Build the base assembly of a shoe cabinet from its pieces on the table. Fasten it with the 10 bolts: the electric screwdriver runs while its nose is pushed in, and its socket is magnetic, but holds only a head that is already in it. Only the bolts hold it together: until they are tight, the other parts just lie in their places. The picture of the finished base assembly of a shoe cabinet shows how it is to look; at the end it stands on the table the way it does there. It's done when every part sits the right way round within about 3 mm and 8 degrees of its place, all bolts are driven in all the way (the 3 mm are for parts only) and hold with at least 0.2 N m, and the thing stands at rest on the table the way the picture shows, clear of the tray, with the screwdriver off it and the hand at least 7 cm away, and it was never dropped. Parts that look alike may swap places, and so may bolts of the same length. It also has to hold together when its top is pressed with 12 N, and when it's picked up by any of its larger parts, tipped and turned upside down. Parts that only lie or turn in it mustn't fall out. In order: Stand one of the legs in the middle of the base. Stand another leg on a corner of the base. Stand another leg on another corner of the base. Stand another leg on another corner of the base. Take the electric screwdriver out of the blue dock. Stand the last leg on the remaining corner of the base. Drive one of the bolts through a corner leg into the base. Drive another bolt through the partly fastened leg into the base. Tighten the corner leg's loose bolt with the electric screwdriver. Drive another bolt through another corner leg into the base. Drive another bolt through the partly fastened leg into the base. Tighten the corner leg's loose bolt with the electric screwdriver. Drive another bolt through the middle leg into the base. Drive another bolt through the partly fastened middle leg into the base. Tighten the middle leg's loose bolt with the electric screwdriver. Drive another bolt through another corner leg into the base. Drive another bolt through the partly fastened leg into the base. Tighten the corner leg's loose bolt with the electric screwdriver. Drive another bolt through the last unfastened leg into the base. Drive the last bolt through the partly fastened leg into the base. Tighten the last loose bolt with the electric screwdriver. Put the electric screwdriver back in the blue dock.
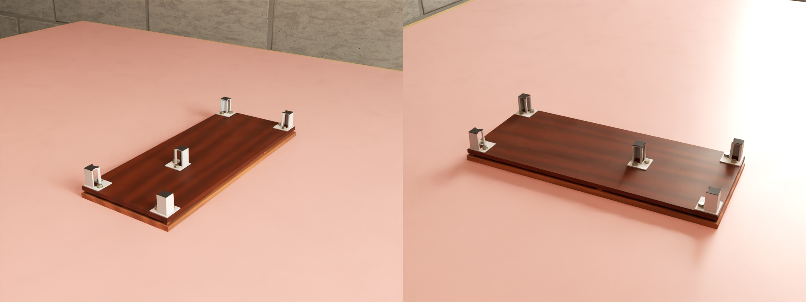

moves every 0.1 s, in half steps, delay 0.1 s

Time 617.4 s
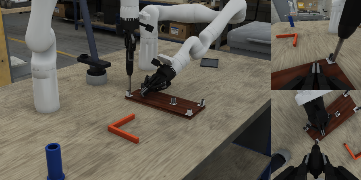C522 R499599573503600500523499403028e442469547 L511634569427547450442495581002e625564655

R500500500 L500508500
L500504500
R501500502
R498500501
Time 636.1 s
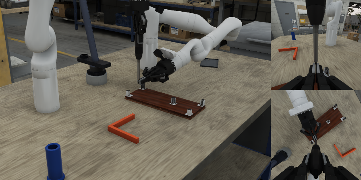C522 R508579567503600501532500405028e438469545 L509621571420526446443496582002e626589672

R500500500500464500500
R500500500500464500500
R500500500500464500500
R500500500500468500500
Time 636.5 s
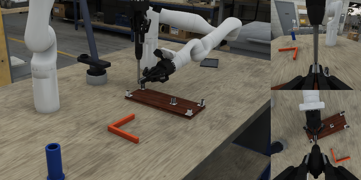C522 R508579567503600502556500417028e438469544 L509621571420526446443496582002e626589672

R500502500500482500500
hold
hold
R500502500
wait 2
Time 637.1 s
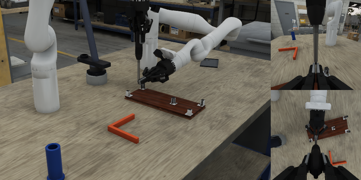C522 R508580567503600502562500422028e438469544 L509621571420526446443496582002e626589671

Re504502492
hold
hold
hold
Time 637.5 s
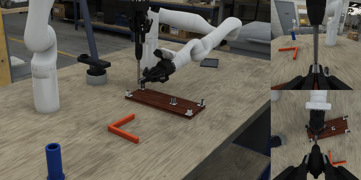C522 R508580567503600502562500422028e439469543 L509621571420527446443496582002e626589671

hold
R500500500
R500498500
R500498500500494500500
R500498500500480500500
R500500500500468500500
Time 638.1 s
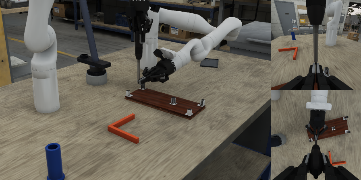C522 R508579567503600502567500426028e439469543 L509621571420526446443496582002e626589671

R500500500500464500500
R500500500500464500500
R500500500500464500500
R501500502500464500500
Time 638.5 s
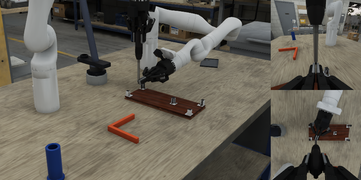C522 R509579567502600503585500447028e439469542 L509621571420526446443496582002e626589672

R500500500500464500500
R500498500500464500500
R500498500500474500500
R500500500
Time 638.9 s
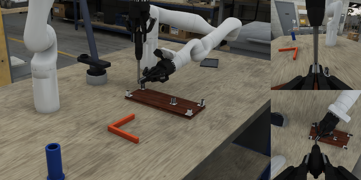C522 R509580567501600503595500469028e439469541 L509621571420526446443496582002e626589672

R500500500500498500500
R500500500
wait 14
L500500500500500500514
L500500500500500500504
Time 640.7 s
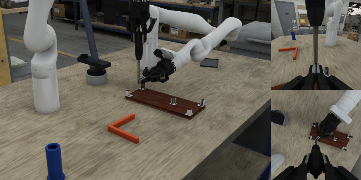C522 R509580567501600503595500469028e439469541 L509621571420526446443496582004e626589672

hold
hold
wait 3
L501500502
L505500503
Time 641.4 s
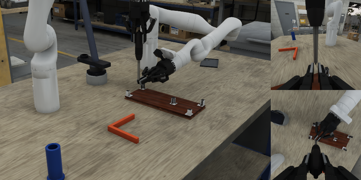C522 R509580567501600503595500469028e440469541 L509621571420526446443496582010e626589672

R498500501 L514500511503500500500
R496502501 L526498523506498501504
R488514502 L540496540515494503500
R480526504 L551494557529490507500
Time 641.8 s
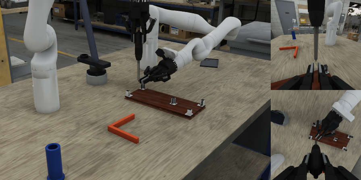C522 R508581567501600503595500469028e439469541 L513621574421528446442493581013e626587680

R472540507 L559494573543486512500
R469546510 L565494584555480514500
R475544507 L566492591562476517500
R484536505 L564494595564472515500
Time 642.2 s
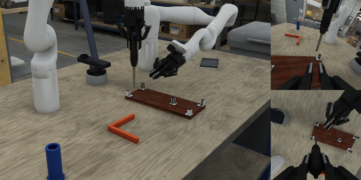C522 R502590569501600503595500469028e439469541 L526619590425539447435463566014e624564701

R491526505 L562496596564470515503
R494518502 L564496598563466514500
R498510501 L565498596561464512500
R500506500 L562500596561462512494
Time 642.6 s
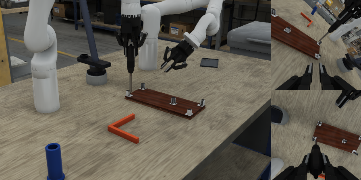C522 R501595569501600503595500469028e441469541 L540617609432555451429434524017e611534718

R498504501 L566502594560458511500
R498504501 L567504592557456510500
L568506594555454507505
L568506594553452506500
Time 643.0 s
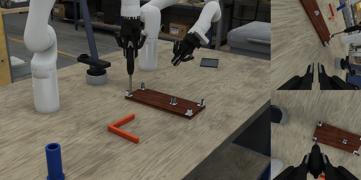C522 R500596570501600503595500469028e442469541 L554618628442569457436428473011e592509724

L566506594551448505500
L568508594549446504500
L567508595548444502500
L568508597547444501500
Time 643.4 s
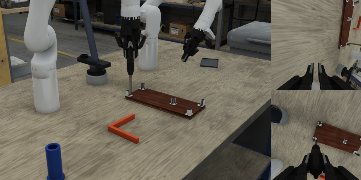C522 R500596570501600503595500469028e442469541 L569620647454581464458445428012e576492719

L567510595543442499500
L568510594542440497500
L567512595539438494500e474472467
L570516595538438493500
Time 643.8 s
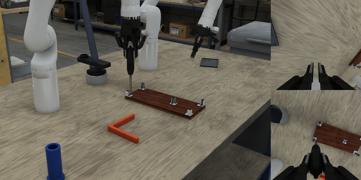C522 R500596570501600503595500469028e442469541 L583623667468591473496470405012e568484712

L569518598534436491500
L571516597531436488500
L568516597530434486500
L570518593527434486500
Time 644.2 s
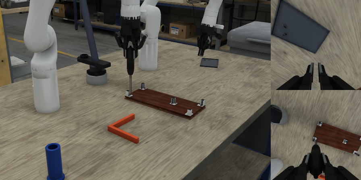C522 R500596570501600503595500469028e441469541 L598627688484597484541491409012e567482707

L563520588523440487500e517504489
L554526577519448485500
L541528557516460487500
L527530537509474492500
